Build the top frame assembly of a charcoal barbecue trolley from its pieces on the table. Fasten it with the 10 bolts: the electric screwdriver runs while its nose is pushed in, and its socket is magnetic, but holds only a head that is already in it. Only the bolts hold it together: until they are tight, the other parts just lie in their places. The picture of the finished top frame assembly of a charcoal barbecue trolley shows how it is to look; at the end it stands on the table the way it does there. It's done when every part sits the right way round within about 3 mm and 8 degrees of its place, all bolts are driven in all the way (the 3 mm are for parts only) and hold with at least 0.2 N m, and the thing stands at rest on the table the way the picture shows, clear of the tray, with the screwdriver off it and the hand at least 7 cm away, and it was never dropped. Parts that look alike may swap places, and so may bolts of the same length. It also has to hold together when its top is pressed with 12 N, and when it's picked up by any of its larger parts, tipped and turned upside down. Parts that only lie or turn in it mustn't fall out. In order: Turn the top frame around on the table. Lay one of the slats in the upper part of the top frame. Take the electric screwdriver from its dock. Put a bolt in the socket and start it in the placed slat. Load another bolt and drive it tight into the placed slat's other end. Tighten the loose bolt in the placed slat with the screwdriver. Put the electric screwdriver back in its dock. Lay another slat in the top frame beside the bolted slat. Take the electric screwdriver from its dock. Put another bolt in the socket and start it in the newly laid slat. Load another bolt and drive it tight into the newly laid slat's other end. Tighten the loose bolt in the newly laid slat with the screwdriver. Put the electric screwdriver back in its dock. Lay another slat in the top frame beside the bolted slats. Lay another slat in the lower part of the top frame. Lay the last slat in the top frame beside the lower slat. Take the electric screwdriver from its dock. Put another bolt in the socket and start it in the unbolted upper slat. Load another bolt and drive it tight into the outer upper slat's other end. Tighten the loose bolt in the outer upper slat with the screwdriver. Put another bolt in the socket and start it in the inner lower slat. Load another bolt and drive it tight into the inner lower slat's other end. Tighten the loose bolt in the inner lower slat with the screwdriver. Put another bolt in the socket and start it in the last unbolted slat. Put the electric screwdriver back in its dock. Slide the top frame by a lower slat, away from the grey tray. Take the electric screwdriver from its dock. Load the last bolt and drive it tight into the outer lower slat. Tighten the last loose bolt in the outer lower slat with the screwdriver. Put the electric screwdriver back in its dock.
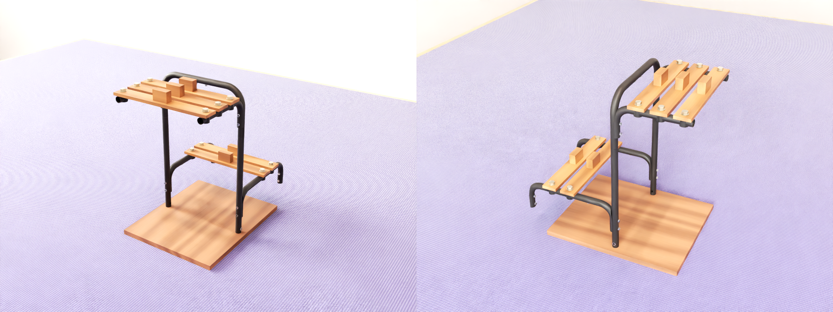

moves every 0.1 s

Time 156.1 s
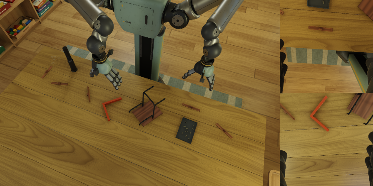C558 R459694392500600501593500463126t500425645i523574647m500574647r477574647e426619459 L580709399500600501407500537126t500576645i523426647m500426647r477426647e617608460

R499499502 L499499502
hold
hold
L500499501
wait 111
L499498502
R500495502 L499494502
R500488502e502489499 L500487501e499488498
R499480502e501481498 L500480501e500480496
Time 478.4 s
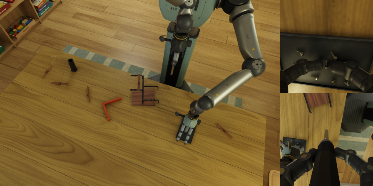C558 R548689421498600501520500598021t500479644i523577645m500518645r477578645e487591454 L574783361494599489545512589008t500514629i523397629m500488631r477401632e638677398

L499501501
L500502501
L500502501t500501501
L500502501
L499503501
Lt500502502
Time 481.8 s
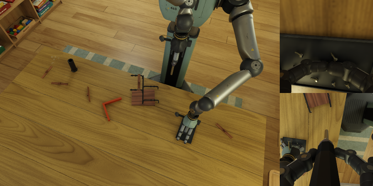C558 R548689422498600501520500598021t500479644i523577645m500518645r477578645e487591454 L573784361494599489545512588000t500510626i523413641m500494629r477413641e638681400

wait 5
L501504502
L501502501
L501497501500501500500t500499501
L501490502500502500500t500498501
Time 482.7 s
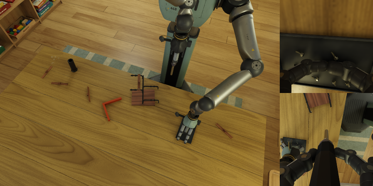C558 R548689421498600501520500598021t500479644i523577645m500518645r477578645e487591454 L574783361494599489546512588000t500510627i523414641m500495629r477414642e638681400

L500484502500506499500
L499482501500512498500m500503499
L499485501500518498500
L498490501499523497500t500497499i500501500m500504498
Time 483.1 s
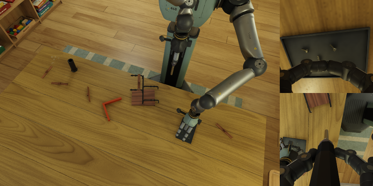C558 R548689422498600501520500598021t500479644i523577645m500518645r477578645e487591454 L573777361494599490563511577000t500509628i523417643m500494630r477414642e639677398

L499495501499526497500
L499497501500527497500i500502500
L500497501500526497500i500503501
L500497502500527497500e493490495
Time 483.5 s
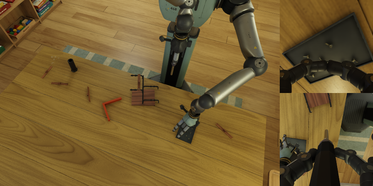C558 R548689421498600501520500598021t500479644i523577645m500518645r477578645e487591454 L573776361495600492589508545000t500509628i523419644m500494630r477414642e638674397

L500496502500527497500
L500497502500526497500
L500498501500527497500
L499497500500527498500
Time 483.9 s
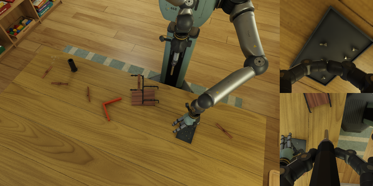C558 R548689421498600501520500598021t500479644i523577645m500518645r477578645e487591454 L574775361496600494600504506000t500509628i523420644m500494630r477414642e636670395

L499497501500527498500
L499497502500527498500
L500497501500527498500
L500498501500526498500
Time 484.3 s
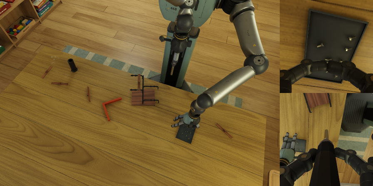C558 R548689421498600501520500598021t500479644i523577645m500518645r477578645e487591454 L574774361497600495594501466000t500509628i523420644m500494630r477414642e635668394

L500498501500527498500e491491496
L499498501500527498500
L499498501500527498500
L500498502500527498500
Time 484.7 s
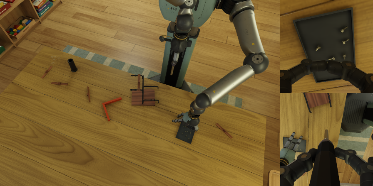C558 R548689421498600501520500598021t500479644i523577645m500518645r477578645e487591454 L574774361498600497573499431000t500509628i523420644m500494630r477414642e632664393

L500498501500527499500
L500498501501527499500
L500498501501527499500
L499498501500527499500
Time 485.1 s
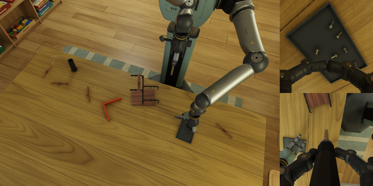C558 R548689421498600501520500598021t500479644i523577645m500518645r477578645e487591454 L574774361498600498539499408000t500509628i523420644m500494630r477414642e630662392

L499498501500527499500
L499498502501527499500
L500498501501526499500e489491498
L500498501500525499500
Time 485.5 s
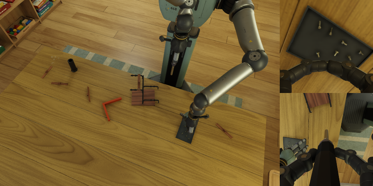C558 R548689421498600501520500598021t500479644i523577645m500518645r477578645e487591454 L574773361499600500501500400000t500509628i523420644m500494630r477414642e627658391

L499498501500521499500
L500499502500515499500
L500498501500509500500
hold
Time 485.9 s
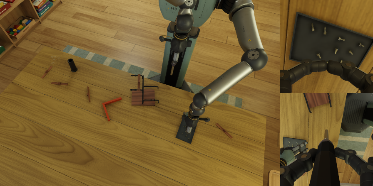C558 R548689421498600501520500598021t500479644i523577645m500518645r477578645e487591454 L574773361500600500480500402000t500509628i523420644m500494630r477414642e626656391

hold
hold
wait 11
L499498503500500501500
L499496505501500502500
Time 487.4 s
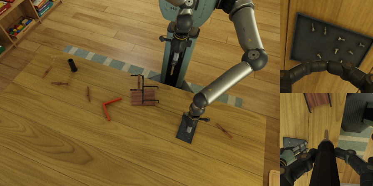C558 R548689421498600501520500598021t500479644i523577645m500518645r477578645e487591454 L574773361499600500481500402000t500509628i523420644m500494630r477414642e626656391

L499495506501500504500
L498494508501500506500
L496493510501500507500
L495491511502500508500
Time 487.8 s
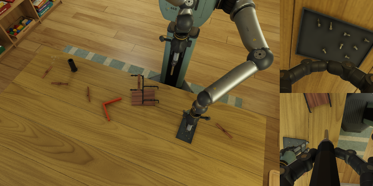C558 R548689421498600501520500598021t500479644i523577645m500518645r477578645e487591454 L573771364492600502481500402000t500509628i523420644m500494630r477414642e632655391

L495491512502500509500
L495491513502500509500
L495491513502500509500
L495491512502500509500
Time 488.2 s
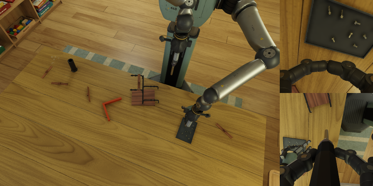C558 R548689421498600501520500598021t500479644i523577645m500518645r477578645e487591454 L571767369479598505481501402000t500509628i523420644m500494630r477414642e642655392

L495491512502500509500
L496491513501500509500
L496492513501500509500
L496492512502500509500
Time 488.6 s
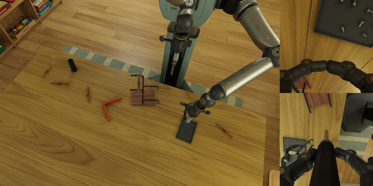C558 R548689421498600501520500598021t500479644i523577645m500518645r477578645e487591454 L568764374466594507481500402000t500509628i523420644m500494630r477414642e651656395

L496491512502500509500
L495491512502500509500
L495492513502500509500
L495492512502500509500
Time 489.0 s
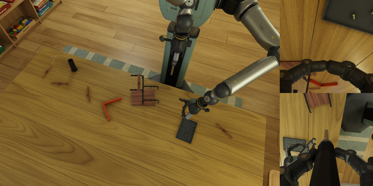C558 R548689421498600501520500598021t500479644i523577645m500518645r477578645e487591454 L566761379454588510481501402000t500509628i523420644m500494630r477414642e658657398

L495491512502500509500
L496491513502500509500
L496492513502500509500
L496492512502500509500
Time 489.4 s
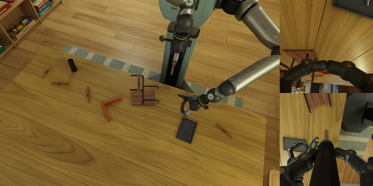C558 R548689421498600501520500598021t500479644i523577645m500518645r477578645e487591454 L564757384443581512481501402000t500509628i523420644m500494630r477414642e664658402

L496492513502501509500
L496492512501500509500
L495492513501500509500
L495491513502500509500
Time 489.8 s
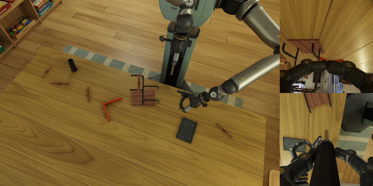C558 R548689421498600501520500598021t500479644i523577645m500518645r477578645e487591454 L562754388433573514481501402000t500509628i523420644m500494630r477414642e669660405

L494491513502500509500
L495491513502500509500
L495492512502500509500
L495492513502500509500
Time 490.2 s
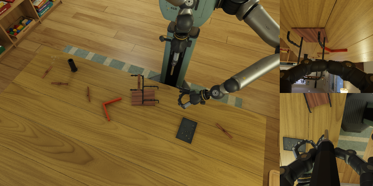C558 R548689421498600501520500598021t500479644i523577645m500518645r477578645e487591454 L560750394424562516480501402000t500509628i523420644m500494630r477414642e673662408

L495492513501500509500e504503504
L495492512501500509500
L495493512502500509500
L495493513502500509500
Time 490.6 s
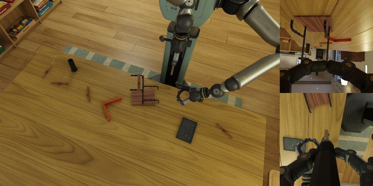C558 R548689421498600501520500598021t500479644i523577645m500518645r477578645e487591454 L557747398416551517480501402000t500509628i523420644m500494630r477414642e675663410

L495492513502500509500
L495492513502500509500
L494492512502500509500
L494493512501500509500
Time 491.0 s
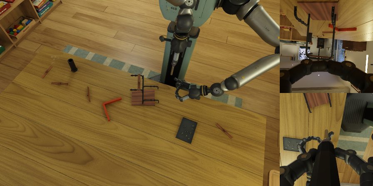C558 R548689421498600501520500598021t500479644i523577645m500518645r477578645e487591454 L555744403410539519480501402000t500509628i523420644m500494630r477414642e677666413

L495493513501500509500
L495492513502500509500
L495492513502500509500
L495492513502500509500
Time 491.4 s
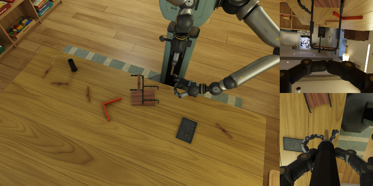C558 R548689421498600501520500598021t500479644i523577645m500518645r477578645e487591454 L553740408406527520480501402000t500509628i523420644m500494630r477414642e677670415

L494492513502500509500
L494492512501500509500
L494493512501500509500
L495493513502500509500
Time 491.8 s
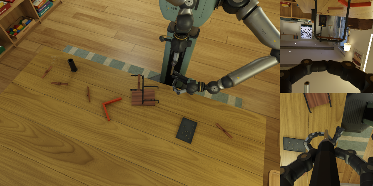C558 R548689421498600501520500598021t500479644i523577645m500518645r477578645e487591454 L550737413403513520480501402000t500509628i523420644m500494630r477414642e677674416

L495493512502500508500
L495493510501500507500
L496494509501500506500
L496495507501500504500
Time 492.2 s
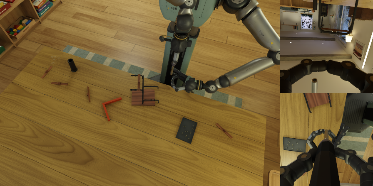C558 R548689421498600501520500598021t500479644i523577645m500518645r477578645e487591454 L548734417402502520480501402000t500509628i523420644m500494630r477414642e676678417

L496497505501500503500
L496498503
hold
hold
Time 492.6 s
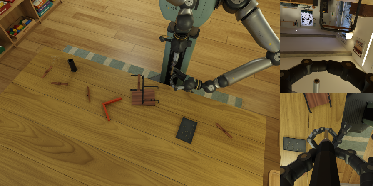C558 R548689421498600501520500598021t500479644i523577645m500518645r477578645e487591454 L547733418402500520480501402000t500509628i523420644m500494630r477414642e675679417

hold
hold
hold
L499499502
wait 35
R499499502500503500500
R499500502500507500500
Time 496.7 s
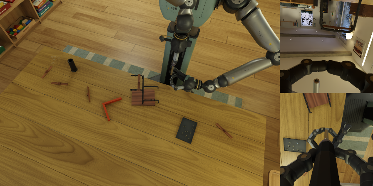C558 R548690422498600501523500597021t500479644i523577645m500518645r477578645e487591454 L547733418402500520480501402000t500509628i523420644m500494630r477414642e675679417

R499500501499513500500
R499501501499518500500
R499501502500517500500
R500500502500513499500
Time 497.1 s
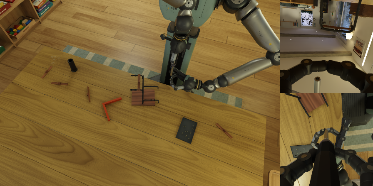C558 R548690421498600501544500590021t500479644i523577645m500518645r477578645e486593453 L547733418402500520480501402000t500509628i523420644m500494630r477414642e675679417

R500499502500507499500
R499499502500503500500
hold
hold
hold
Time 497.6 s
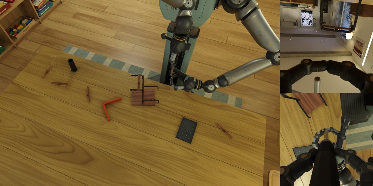C558 R548691421498600501549500587021t500479644i523577645m500518645r477578645e486594452 L547733418402500520480501402000t500509628i523420644m500494630r477414642e675679417

hold
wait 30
R499502499500497500500
R498506496500494500500
R498508494500493500500
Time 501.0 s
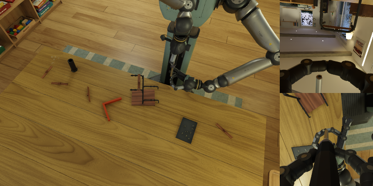C558 R548692420498600501545500589021t500479644i523577645m500518645r477578645e486594452 L547733418402500520480501402000t500509628i523420644m500494630r477414642e675679417

R498508493499492500500
R499506496
R500503500500498500500
R500501501
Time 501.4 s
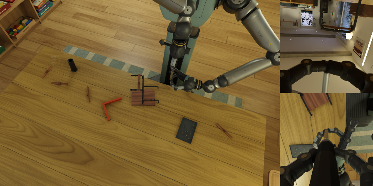C558 R547695418498600501538500593021t500479644i523577645m500518645r477578645e487596450 L547733418402500520480501402000t500509628i523420644m500494630r477414642e675679417

R499501502
R499501502
R500501501
R500501501
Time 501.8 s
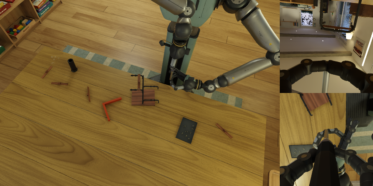C558 R547697418498600501538500593021t500479644i523577645m500518645r477578645e487597450 L547733418402500520480501402000t500509628i523420644m500494630r477414642e675679417

R499501502
hold
hold
hold
hold
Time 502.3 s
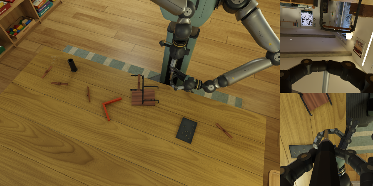C558 R547697418498600501538500593021t500479644i523577645m500518645r477578645e487597450 L547734418402500520480501402000t500509628i523420644m500494630r477414642e675679417

hold
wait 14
R499500502500499500500
R499500502500494500500e502497502
R499499502500490500500
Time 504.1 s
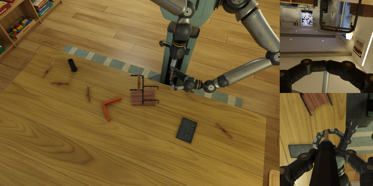C558 R547697418498600501534500594021t500479644i523577645m500518645r477578645e488596450 L547734418402500520480501402000t500509628i523420644m500494630r477414642e675679417

R500499502499492500500
R501499502499498499500
R500499502500505499500
R499499501500511500500
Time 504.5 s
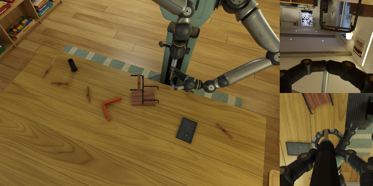C558 R547697418498600501531500595021t500479644i523577645m500518645r477578645e487596450 L547733418402500520480501402000t500509628i523420644m500494630r477414642e675679417

R499499501500514500500
R499499501500513500500
R499499501500508500500
R499499502500502500500
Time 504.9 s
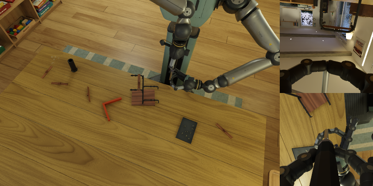C558 R547697418498600501547500588021t500479644i523577645m500518645r477578645e487597450 L547733418402499520480501402000t500509628i523420644m500494630r477414642e675679417

R500499502499495500500
R500498502499490500500 Li500499500
R500498501500492500500 Lm500504498
R499499502500503500500
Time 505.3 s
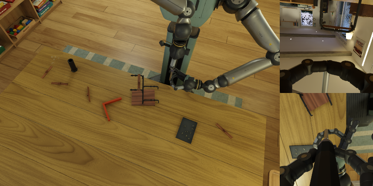C558 R547697418498600501538500592021t500479644i523577645m500518645r477578645e487597450 L547733418402500520480501402000t500508628i523419644m500496629r477414642e675679417

R499499502 Li500501500
Lt500498499
hold
hold
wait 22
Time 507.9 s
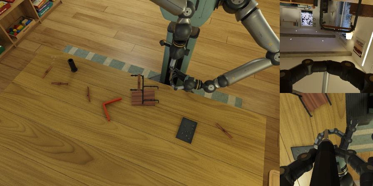C558 R547697418498600501543500590021t500479644i523577645m500518645r477578645e487597450 L547733418402500520480501402000t500508628i523420644m500496629r477414642e675679417

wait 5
R500497501
R500495502
R500493502
R500489504
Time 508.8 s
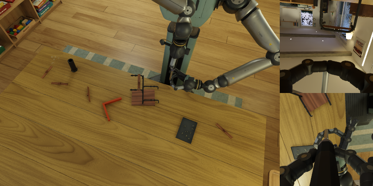C558 R547696418498600501543500590021t500479644i523577645m500518645r477578645e487597450 L547733418402500520480501402000t500508628i523420644m500496629r477414642e675679417

R501484507
R502483509
R502486509
R501491507
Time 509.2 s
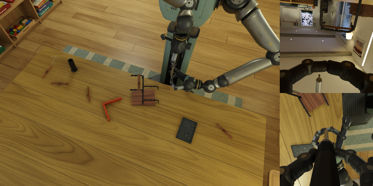C558 R548690421498600501543501590021t500479644i523577645m500518645r477578645e487593453 L547733418402500520480501402000t500508628i523420644m500496629r477414642e675679417

R500495504
hold
hold
hold
hold
